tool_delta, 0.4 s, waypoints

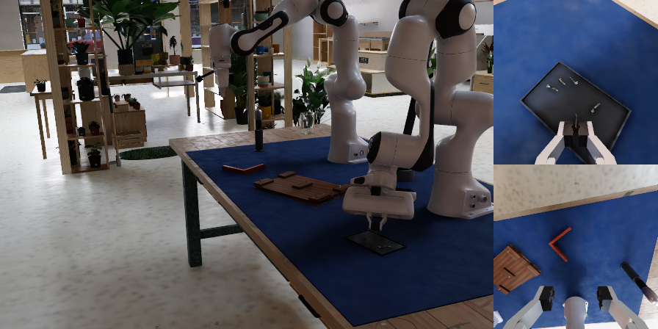R -115 280 2209, 0 100 0, -15 0 99, 50. L 350 569 1390, -25 72 -65, -94 0 35, 6. Camera 610, -1 26 97, 100 3 0

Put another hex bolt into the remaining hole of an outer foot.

R500500500 L502527470518503541494
